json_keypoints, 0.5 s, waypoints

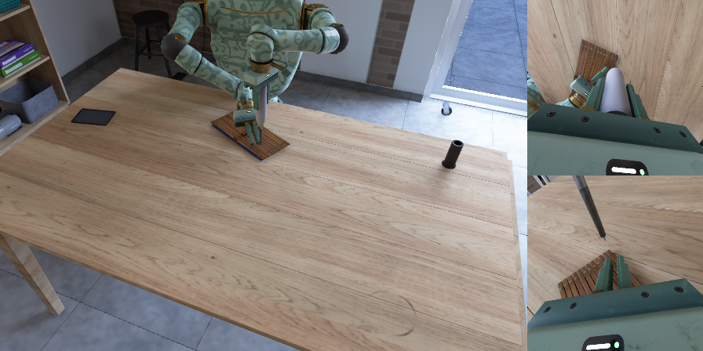R 555 79 48, 80 36 -49, 41 -91 0, 10. L 597 109 239, 0 0 -100, 88 -47 0, 36. Base. Camera 1688 298 948, -72 -12 -68, -17 99 1
{"right": {"points": [460.0, 35.5, 106.3, 549.4, 92.1, 47.8, 561.5, 65.1, 47.7]}, "left": {"points": [597.1, 109.9, 359.2, 621.4, 96.1, 239.2, 572.1, 122.7, 239.2]}, "base": [0.0, 0.0, 0.000]}

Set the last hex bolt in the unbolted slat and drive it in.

{"right": {"points": [463.4, 32.8, 106.8, 541.7, 83.9, 30.1, 553.9, 56.7, 30.2]}, "left": {"points": [595.9, 109.5, 327.2, 615.9, 98.0, 207.2, 575.4, 119.9, 207.3]}, "base": [0.0, -0.1, 0.000]}
